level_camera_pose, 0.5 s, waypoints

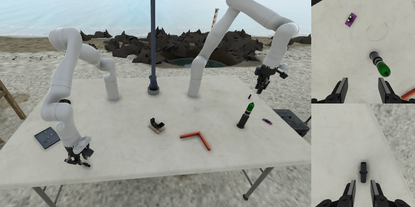R -351 690 417, 1 100 -1, -39 0 -92, 26. L 618 471 754, 1 100 -2, -36 -1 -93, 53. Camera 741, 1 62 78, 100 -2 0
R412673354501600499461500408026 L654618438501600498464499407053

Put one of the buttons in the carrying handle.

L681616478501600500485500401053
